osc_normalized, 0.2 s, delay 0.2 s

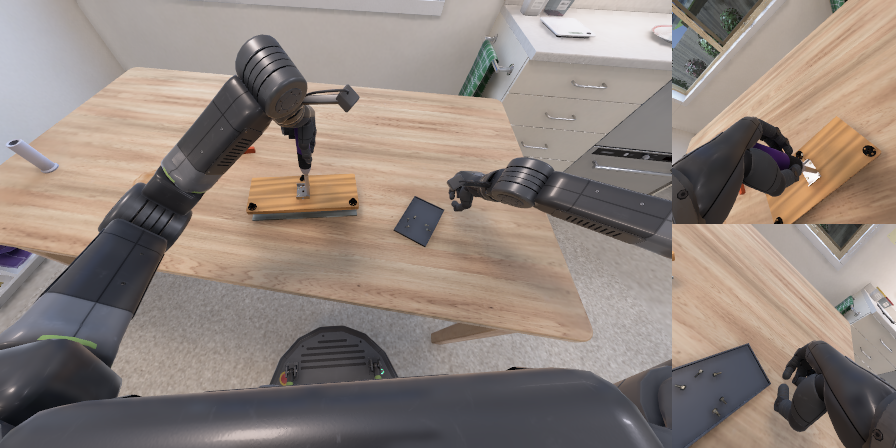R 471 -352 57, 0 0 -100, 99 -12 0, 1, tips 17 36 106, 18 59 108, 7 44 74, -10 40 66, -21 39 60. L 526 36 204, -4 4 -100, -99 13 4, 20, tips 24 -28 123, 24 -61 124, 5 -66 125, -11 -43 56, -22 -42 51. Base. Head -3 53. Camera 108 -7 556, 53 -3 -85, -6 -100 0

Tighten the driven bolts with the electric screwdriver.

[0.000, 0.000, 0.000, 0.000, 0.000, 0.000, 0.98, 0.000, 0.000, 0.000, 0.000, 0.000, 0.000, 0.000, 0.000, 0.000, 0.000, 0.000, 0.000, 0.000, 0.000, 0.000, 0.009, 0.000, -0.003, 0.000, 0.000, 0.000, 0.39, -0.001, 0.021, 0.000, -0.004, -0.020, 0.002, 0.000, -0.017, 0.001, 0.000, 0.000, 0.000, 0.000, 0.000, 0.000, 0.000, 0.000, 0.000, 0.000, 0.000]
